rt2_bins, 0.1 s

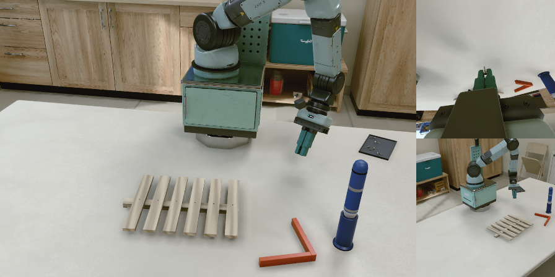R 188 263 74, 37 -26 -89, 57 82 0, 6. Camera 1276 149 682, -87 -14 -47, -16 99 1

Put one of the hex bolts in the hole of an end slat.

0 138 112 129 123 122 121 255
